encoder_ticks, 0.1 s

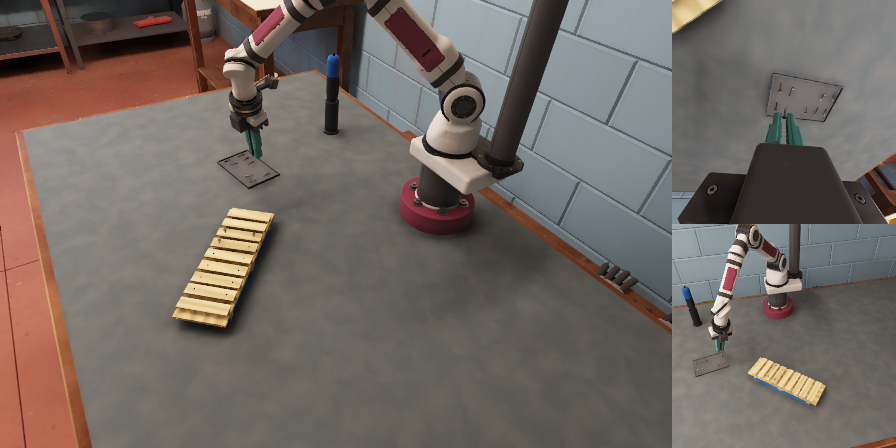R joints 37 41 94 -35 54 -54, 312 -314 85, -15 -21 -97, 31 -94 15, 6. Camera 667 580 685, -42 -63 -66, -85 53 4
2469,2514,3121,1648,2667,1434,6

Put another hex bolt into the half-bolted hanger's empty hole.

2313,2523,3143,1452,2748,1557,0
